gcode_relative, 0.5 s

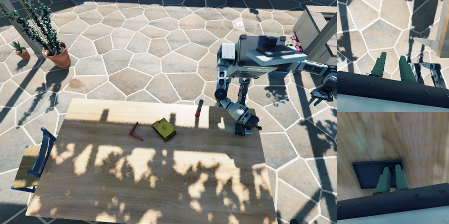R 599 -57 783, -1 1 -100, 100 2 -1, 13. L 441 394 1039, 15 0 -99, -23 -97 -3, 30. Base. Camera 1259 -648 2187, -50 -3 -86, -7 100 0

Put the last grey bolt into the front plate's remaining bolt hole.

T1 G91 G1 X-0.4 Y0.9 Z-5.8
